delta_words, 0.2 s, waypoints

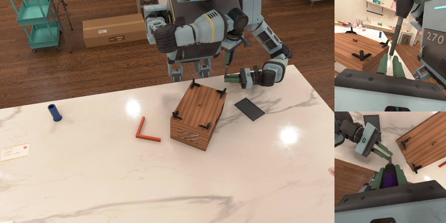R 291 758 973, 1 100 0, -69 1 -72, 29. L 303 885 973, -100 7 6, 6 0 100, 15. Base. Camera 1082, -1 76 65, 100 1 0

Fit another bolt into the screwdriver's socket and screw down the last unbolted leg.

R right 0 cw 1 tipleft 1 close 29 L down 1 tipaway 0 close 3 B499500500
